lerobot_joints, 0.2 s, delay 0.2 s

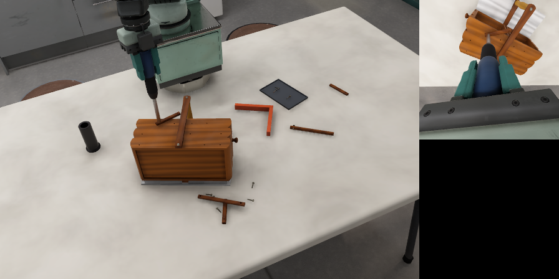R joints 22 11 -4 119 5 43 -39, 372 -195 330, 13 0 -99, -16 99 -3, 34. Camera 1240 -337 920, -67 22 -70, 39 92 -8
{"j1.pos": 21.6, "j2.pos": 11.3, "j3.pos": -4.3, "j4.pos": 118.9, "j5.pos": 5.4, "j6.pos": 43.2, "j7.pos": -39.1, "grip.pos": 36}

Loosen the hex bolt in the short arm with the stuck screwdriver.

{"j1.pos": 21.1, "j2.pos": 11.1, "j3.pos": -4.4, "j4.pos": 119.1, "j5.pos": 4.5, "j6.pos": 42.7, "j7.pos": -38.1, "grip.pos": 0}
